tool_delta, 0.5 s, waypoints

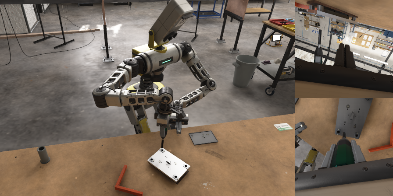R 95 729 781, 2 100 -1, -30 0 -95, 35. L 193 834 895, -7 11 -99, 100 0 -8, 2. Base. Camera 925, 1 57 82, 100 -2 0

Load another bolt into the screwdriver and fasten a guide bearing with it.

R546405461501499500490 L500501500500500500498 B500500500
